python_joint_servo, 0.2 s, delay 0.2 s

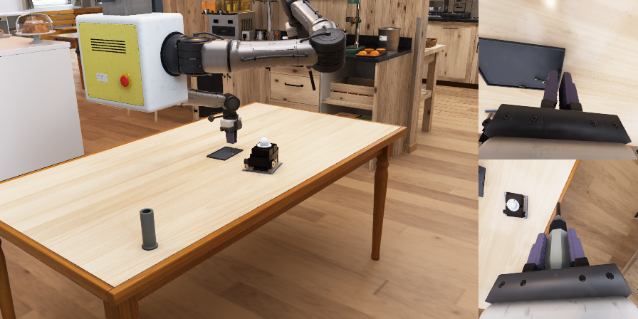R joints 90 64 -68 116 80 -94 -165, 507 -331 489, 42 0 -91, 52 -82 24, 30. L joints 54 8 -65 44 53 -77 -57, 625 103 43, -1 -2 -100, 100 0 -1, 8. Torso joints 421. Base. Camera -1072 -1215 733, 75 57 -34, 59 -80 -3
right.servo_j([1.571, 1.120, -1.186, 2.031, 1.399, -1.642, -2.884])
right.gripper.move(0.030)
left.servo_j([0.941, 0.132, -1.128, 0.771, 0.921, -1.339, -0.996])
left.gripper.move(0.008)
torso.move(0.421)
base.move(0.000, 0.000, 0.000)

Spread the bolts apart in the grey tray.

right.servo_j([1.572, 1.120, -1.185, 2.031, 1.400, -1.642, -2.884])
right.gripper.move(0.000)
left.servo_j([0.937, 0.096, -1.153, 0.681, 0.874, -1.314, -0.965])
left.gripper.move(0.009)
